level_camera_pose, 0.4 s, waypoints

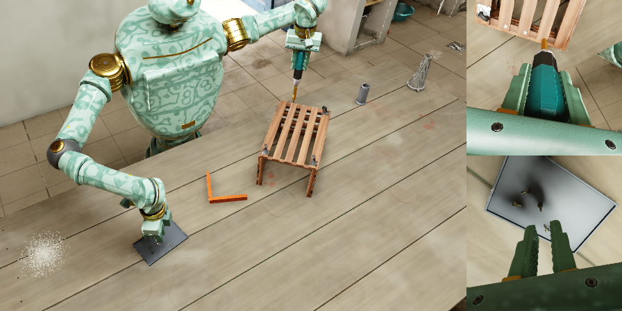R -214 980 612, 2 100 1, 7 -1 100, 15. L 234 716 1127, -1 100 1, -97 -1 23, 29. Base. Camera 1038, 0 72 70, 100 -1 0
R447745403502600501507499600015 L558679532499600501403499523029 B500500500

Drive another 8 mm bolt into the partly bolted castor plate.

R446753402499600500517500598012 L558679532499600501403499523000
